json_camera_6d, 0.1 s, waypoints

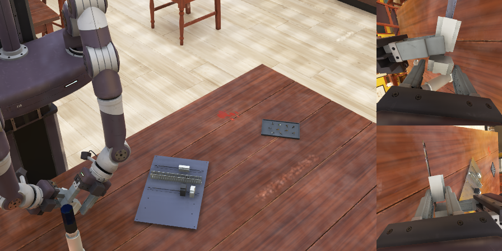R -386 226 1476, 43 18 88, 61 -78 -14, 28. L -344 245 1447, -61 78 14, 62 36 69, 61. Base. Camera 1218, 1 -77 -64
{"right": {"position": [-0.386, 0.226, 1.476], "rotation": [-0.666, -0.598, 0.446, 0.608, -0.781, -0.139], "gripper": 0.028}, "left": {"position": [-0.344, 0.245, 1.447], "rotation": [-0.491, -0.507, 0.708, 0.623, 0.364, 0.692], "gripper": 0.061}, "base": [0.000, 0.000, 0.000]}

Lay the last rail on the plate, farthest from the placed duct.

{"right": {"position": [-0.386, 0.226, 1.476], "rotation": [-0.663, -0.601, 0.447, 0.612, -0.779, -0.139], "gripper": 0.020}, "left": {"position": [-0.346, 0.246, 1.447], "rotation": [-0.492, -0.505, 0.709, 0.623, 0.364, 0.692], "gripper": 0.061}, "base": [0.000, -0.001, 0.000]}
